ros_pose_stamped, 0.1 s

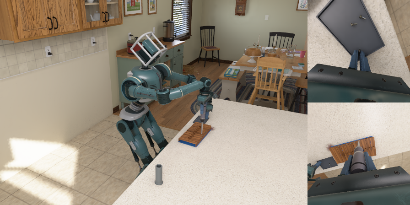R 531 -79 238, 0 0 -100, -6 -100 0, 33. L 445 288 15, -1 0 -100, -68 73 0, 8. Base. Camera 1035 -1652 985, -45 80 -39, 87 49 0
right_pose: {position: {x: 0.5311, y: -0.0791, z: 0.2378}, orientation: {x: -1.000, y: 0.031, z: 0.001, w: 0.000}}
right_gripper: {position: 0.0325}
left_pose: {position: {x: 0.4447, y: 0.2879, z: 0.0155}, orientation: {x: 0.366, y: -0.931, z: 0.001, w: 0.003}}
left_gripper: {position: 0.0078}
base: {forward: 0.0000, left: 0.0000, turn_left: 0.000}

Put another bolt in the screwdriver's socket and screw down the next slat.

right_pose: {position: {x: 0.5309, y: -0.0791, z: 0.2389}, orientation: {x: -1.000, y: 0.031, z: 0.001, w: 0.000}}
right_gripper: {position: 0.0001}
left_gripper: {position: 0.0000}
base: {forward: -0.0001, left: 0.0000, turn_left: 0.000}
